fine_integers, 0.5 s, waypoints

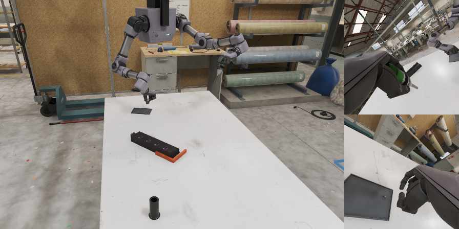R 254 -274 73, 3 13 -99, -45 89 10, 0, tips 15 36 108, 22 57 109, 5 44 74, -11 40 66, -27 38 59. L 647 46 384, -6 -44 -90, 8 89 -44, 29, tips 15 -20 124, 22 -64 125, 5 -63 124, -12 -43 56, -28 -40 51. Base. Camera 1635 -1267 831, -67 59 -45, 66 75 2
25381,-27363,7313,-7070,29998,1815,0,1514,3641,10810,2179,5708,10906,500,4369,7441,-1131,4021,6610,-2709,3784,5943,64678,4633,38375,-1460,-30214,7013,2875,1474,-1986,12439,2197,-6380,12477,500,-6340,12431,-1176,-4264,5564,-2767,-3979,5097,0,0,0

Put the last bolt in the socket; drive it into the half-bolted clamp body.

25235,-27482,3223,-6985,30040,1807,26,1518,3625,10814,2114,5721,10901,500,4370,7452,-1140,4030,6652,-2715,3782,5952,64726,4658,38495,-1462,-30220,7008,1373,1774,-4986,11539,2102,-4741,11894,400,-4988,11823,-1165,-4266,5564,-2745,-3987,5090,-9,-15,-2
